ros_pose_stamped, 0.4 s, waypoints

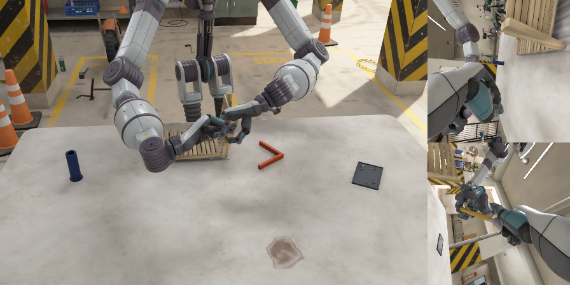R 751 -276 272, 50 83 -23, -55 51 66, 0, tips 86 117 98, 31 59 101, 7 49 87. L 646 -243 184, 43 -60 -67, 75 66 -11, 0, tips 24 -50 133, 28 -66 135, 9 -55 84. Base. Camera 1711 -815 966, -75 37 -54, 44 90 0
right_pose: {position: {x: 0.7508, y: -0.2758, z: 0.2719}, orientation: {x: -0.112, y: 0.776, z: 0.480, w: 0.393}}
right_gripper: {position: 0.0000}
right_thumb: {thumb_x: 0.0857, thumb_y: 0.1168, thumb_z: 0.0975}
right_index: {index_x: 0.0313, index_y: 0.0586, index_z: 0.1007}
right_middle: {middle_x: 0.0068, middle_y: 0.0489, middle_z: 0.0867}
left_pose: {position: {x: 0.6462, y: -0.2434, z: 0.1839}, orientation: {x: 0.358, y: 0.842, z: -0.210, w: 0.345}}
left_gripper: {position: 0.0000}
left_thumb: {thumb_x: 0.0243, thumb_y: -0.0497, thumb_z: 0.1333}
left_index: {index_x: 0.0277, index_y: -0.0660, index_z: 0.1349}
left_middle: {middle_x: 0.0086, middle_y: -0.0550, middle_z: 0.0837}
base: {forward: 0.0000, left: 0.0000, turn_left: 0.000}

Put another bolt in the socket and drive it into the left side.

right_pose: {position: {x: 0.7501, y: -0.2752, z: 0.2717}, orientation: {x: -0.111, y: 0.777, z: 0.479, w: 0.392}}
right_thumb: {thumb_x: 0.0833, thumb_y: 0.1176, thumb_z: 0.0983}
right_index: {index_x: 0.0315, index_y: 0.0581, index_z: 0.0968}
right_middle: {middle_x: 0.0074, middle_y: 0.0511, middle_z: 0.0809}
left_pose: {position: {x: 0.6475, y: -0.2448, z: 0.1831}, orientation: {x: 0.360, y: 0.851, z: -0.194, w: 0.330}}
left_thumb: {thumb_x: 0.0254, thumb_y: -0.0551, thumb_z: 0.1304}
left_index: {index_x: 0.0282, index_y: -0.0640, index_z: 0.1338}
left_middle: {middle_x: 0.0086, middle_y: -0.0550, middle_z: 0.0833}
base: {forward: 0.0001, left: -0.0007, turn_left: 0.001}
